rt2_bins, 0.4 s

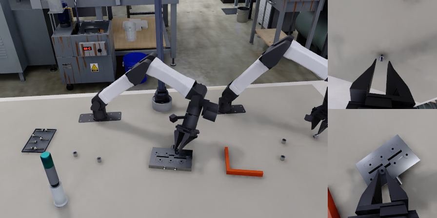R 359 34 44, 49 -35 -80, -60 -80 -2, 15. L 301 628 45, -4 10 -99, -95 -32 0, 31. Camera 1211 -80 847, -81 6 -58, 8 100 -1

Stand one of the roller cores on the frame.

0 128 129 126 129 127 128 214 128 128 128 128 128 128 150
